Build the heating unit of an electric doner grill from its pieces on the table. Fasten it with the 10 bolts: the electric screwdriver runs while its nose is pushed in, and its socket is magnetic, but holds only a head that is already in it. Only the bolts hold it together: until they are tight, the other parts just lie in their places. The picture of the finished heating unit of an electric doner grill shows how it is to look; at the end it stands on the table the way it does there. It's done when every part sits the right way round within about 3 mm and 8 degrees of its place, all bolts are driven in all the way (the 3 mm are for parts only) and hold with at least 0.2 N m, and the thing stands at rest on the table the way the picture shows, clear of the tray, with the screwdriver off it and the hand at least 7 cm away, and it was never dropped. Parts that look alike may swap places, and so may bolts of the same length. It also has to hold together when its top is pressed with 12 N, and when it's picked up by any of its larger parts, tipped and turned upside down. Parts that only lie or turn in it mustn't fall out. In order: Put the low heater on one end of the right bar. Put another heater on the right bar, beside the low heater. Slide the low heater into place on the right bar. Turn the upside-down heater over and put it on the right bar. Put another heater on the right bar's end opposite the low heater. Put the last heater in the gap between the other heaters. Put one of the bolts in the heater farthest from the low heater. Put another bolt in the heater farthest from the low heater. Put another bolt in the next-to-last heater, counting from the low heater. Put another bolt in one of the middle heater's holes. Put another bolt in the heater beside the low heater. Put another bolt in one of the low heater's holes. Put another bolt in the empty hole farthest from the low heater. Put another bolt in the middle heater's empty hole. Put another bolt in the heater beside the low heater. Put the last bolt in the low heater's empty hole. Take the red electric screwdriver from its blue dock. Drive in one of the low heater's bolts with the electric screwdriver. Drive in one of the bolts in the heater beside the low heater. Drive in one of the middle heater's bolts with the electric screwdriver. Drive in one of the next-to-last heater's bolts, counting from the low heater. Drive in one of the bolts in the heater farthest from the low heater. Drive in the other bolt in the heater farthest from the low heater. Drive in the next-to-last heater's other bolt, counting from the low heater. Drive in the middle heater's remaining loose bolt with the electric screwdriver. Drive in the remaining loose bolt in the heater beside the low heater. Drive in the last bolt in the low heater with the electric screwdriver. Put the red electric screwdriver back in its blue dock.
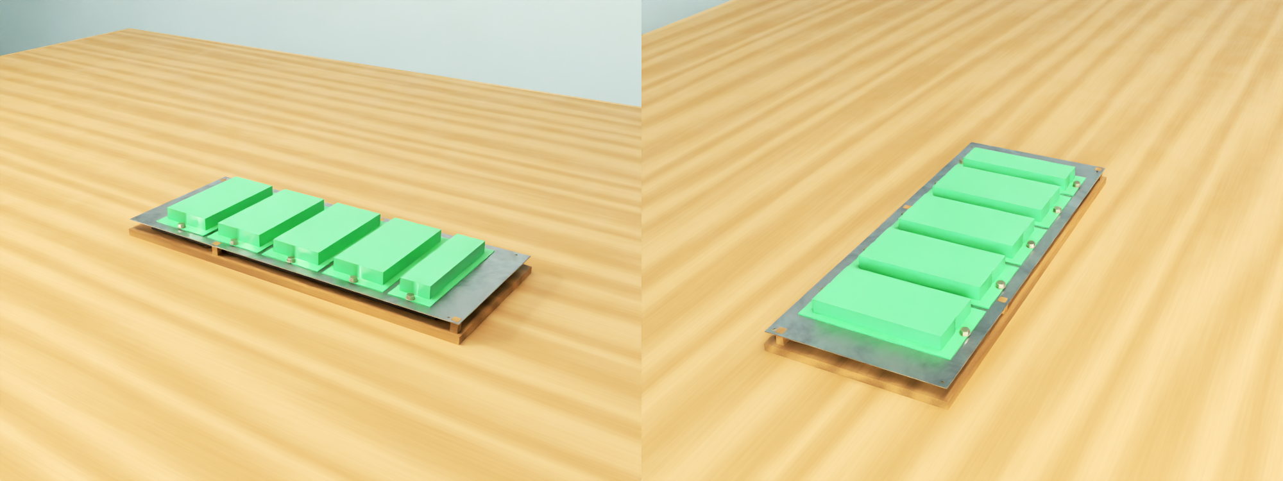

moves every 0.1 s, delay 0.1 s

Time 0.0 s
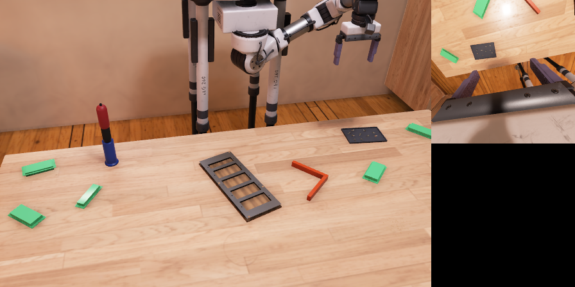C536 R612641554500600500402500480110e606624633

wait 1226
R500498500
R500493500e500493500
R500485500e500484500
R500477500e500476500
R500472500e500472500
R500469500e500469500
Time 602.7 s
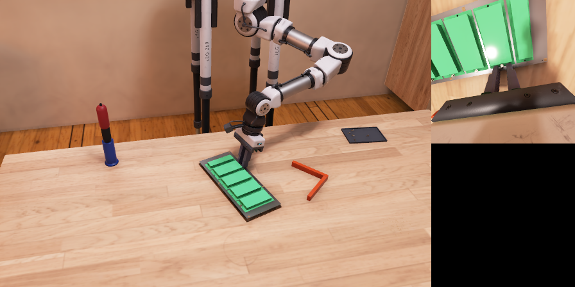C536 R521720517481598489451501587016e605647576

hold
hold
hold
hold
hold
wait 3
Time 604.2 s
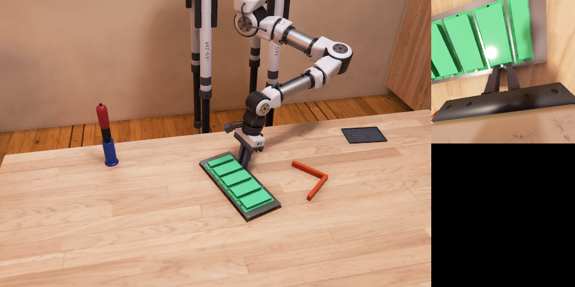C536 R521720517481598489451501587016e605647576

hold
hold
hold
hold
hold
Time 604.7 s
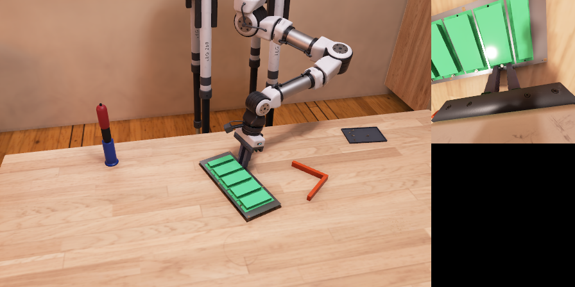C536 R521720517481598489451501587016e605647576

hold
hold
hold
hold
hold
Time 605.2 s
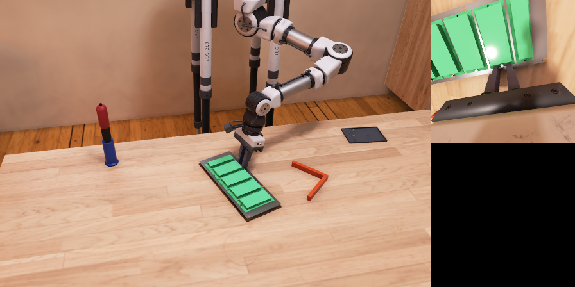C536 R521720517481598489451501587016e605647576

hold
hold
hold
hold
hold
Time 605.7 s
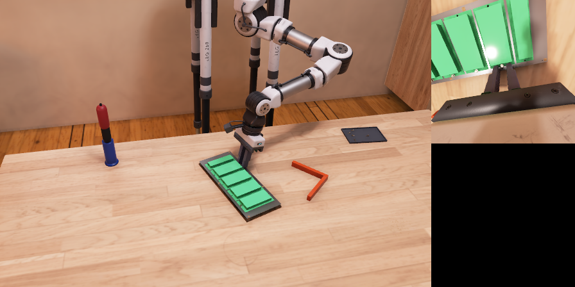C536 R521720517481598489451501587016e605647576

hold
hold
hold
hold
hold
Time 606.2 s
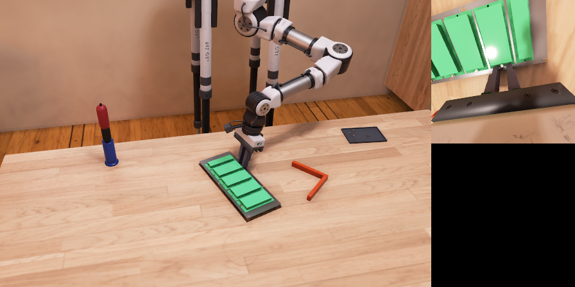C536 R521720517481598489451501587016e605647576

hold
hold
hold
hold
hold
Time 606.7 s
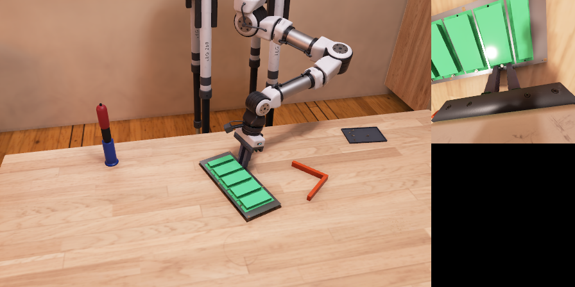C536 R521720517481598489451501587016e605647576

hold
hold
hold
hold
hold
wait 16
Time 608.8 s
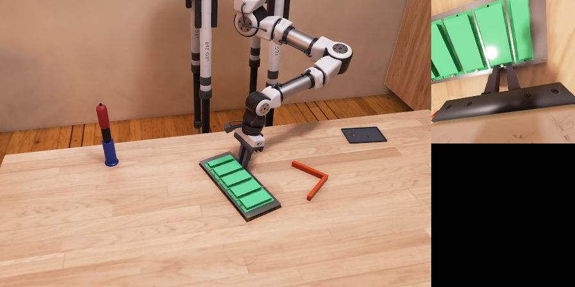C536 R521720517481598489451501587016e605647576

hold
hold
hold
hold
hold
hold
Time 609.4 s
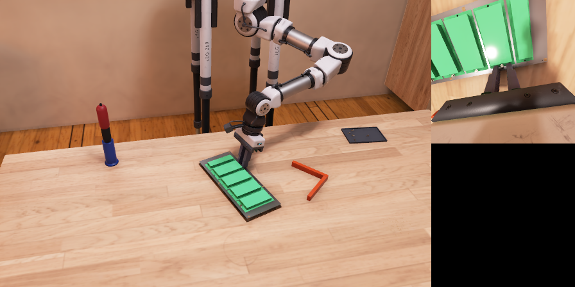C536 R521720517481598489451501587016e605647576

hold
hold
hold
hold
hold
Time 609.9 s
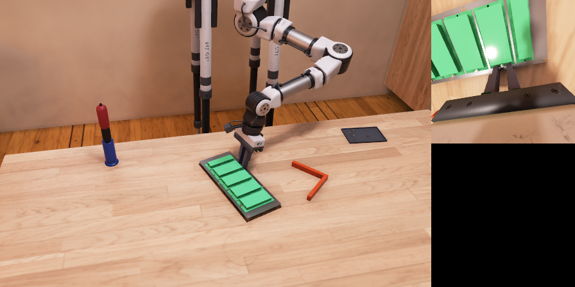C536 R521720517481598489451501587016e605647576

R499499500
R499493500
R499484499
R499475499e502485499
R499471499
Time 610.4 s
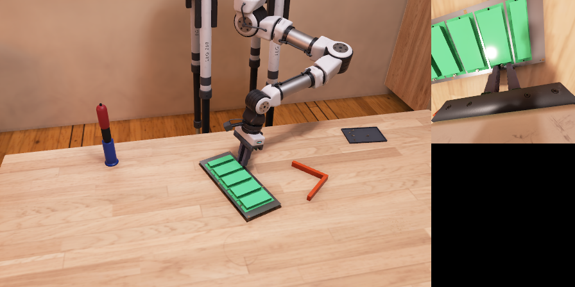C536 R521716517481598489451500587016e605644575

R500476501
R501485501501501501500
R501492500
hold
hold
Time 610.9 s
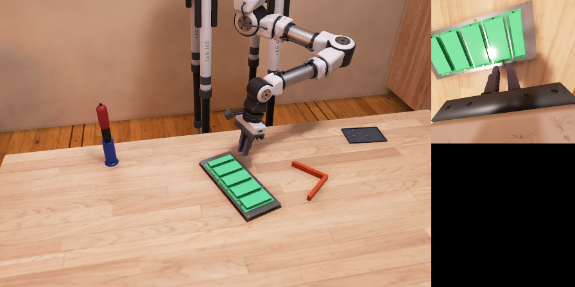C536 R521707517480598490452499588016e606640576

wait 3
B499499500
B494493500
B487483500
B479473500
B475468499
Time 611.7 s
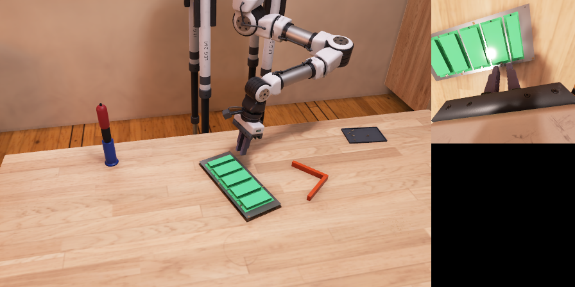C536 R517707519480597490452499588016e599641579

B474468499
B479474500
B487483500
hold
hold
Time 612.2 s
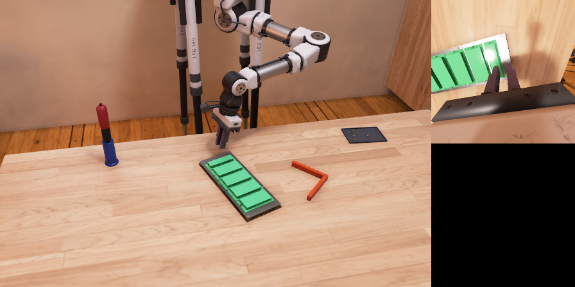C536 R501707527481598490452500588016e586640585

hold
hold
hold
hold
hold
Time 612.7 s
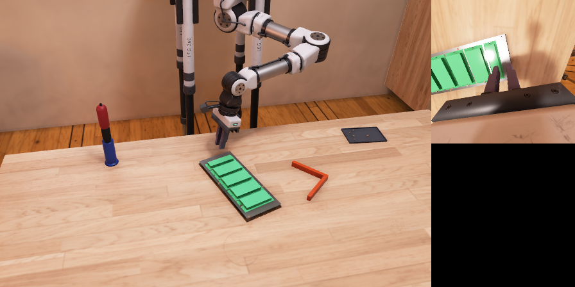C536 R502707526480598490452499588016e587640585

hold
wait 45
R502493501
R505484502500501500504
R517478506501505497500
R531479512503511493500
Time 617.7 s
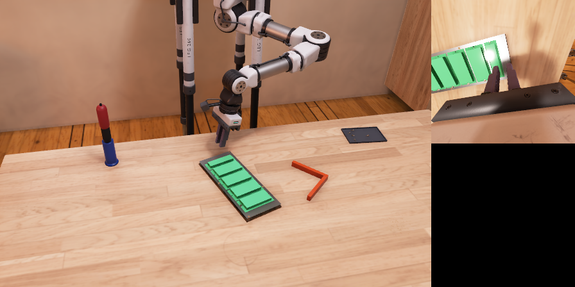C536 R503703527480598490453499588017e588638586

R545488514505517489497e511475516
R553500515506521486500
R558506516505523484500
R559507518503523483500e511479521
R558504516501523483500
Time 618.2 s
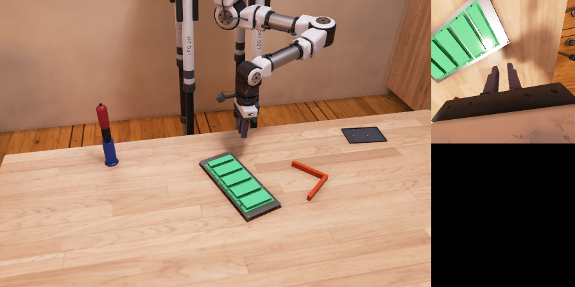C536 R528700534501600501484499599017e594627596

R558505515501523483500
R558507513499523484500e509479527
R558509513498523484500
R558507513496524484500
R557504512495524484500
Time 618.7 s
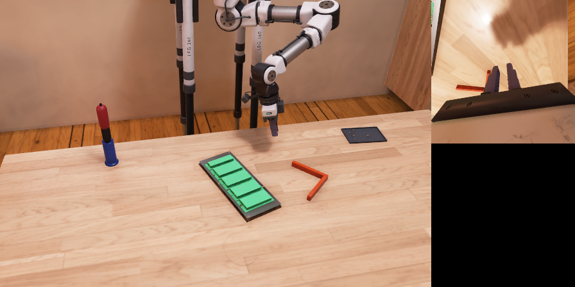C536 R557704542529596493525500597017e599617611

R557504511494523484500
R557504511492523485500e504484548
R557505511491523486500
R556505512490523487500
R555505511489523488500
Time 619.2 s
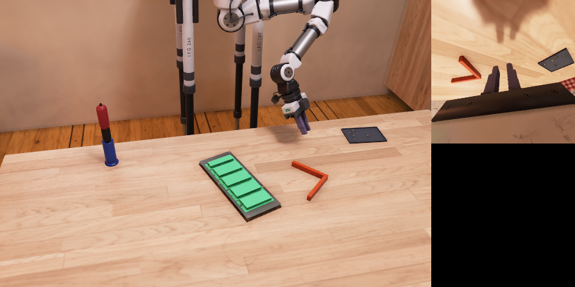C536 R586706548544583466561499579017e601610636

R554506510488524489500
R554506509486524490500
R554506510485524491500
R553506512485523492500
R551506513485523493500
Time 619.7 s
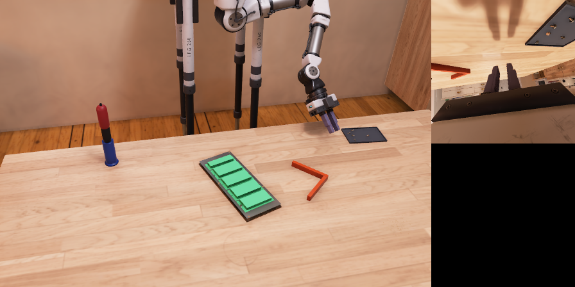C536 R614709553536564432588500547017e597619667

R544511512486520495500
R537516510488517497500
R524519506492511498500
R512519503
R502513500498501500500
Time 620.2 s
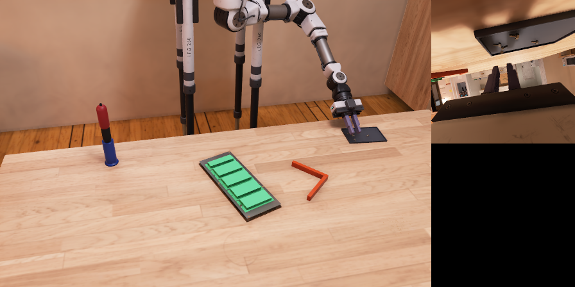C536 R632716558518548414598499520017e591644680

hold
hold
hold
hold
hold
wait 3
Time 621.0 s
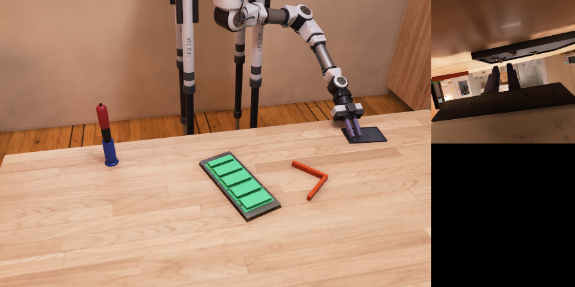C536 R632719558518547413598500520017e590647681

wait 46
R500501500500499500494
R500504499501497500500
R500507499501495500500
R500507498500496500504
R500506499
R501503499500499500500
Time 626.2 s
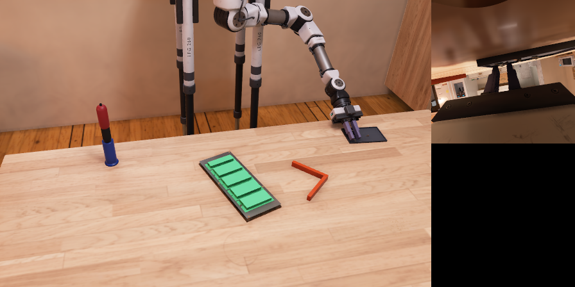C536 R632721557522547415597499525017e590649680

hold
hold
R500502500501500500490
R500502500501500500489
hold
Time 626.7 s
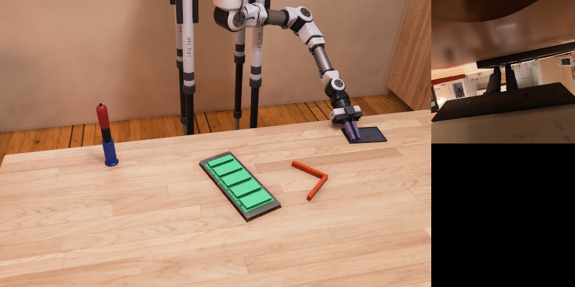C536 R632721557523547415597499526006e590648680

hold
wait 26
R500501500500500500514
R500501500500500500505
hold
hold
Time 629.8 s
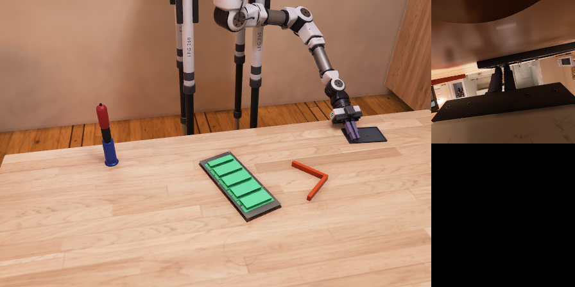C536 R632721557523547415597499526006e590649680

hold
hold
hold
R500501502
R500500503
hold
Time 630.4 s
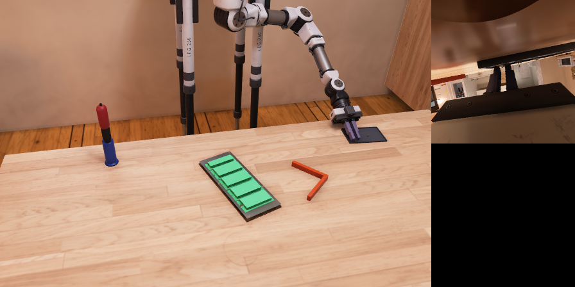C536 R632721558523547415597499526011e590648680

R500501501
hold
R500501501500500500489
hold
hold
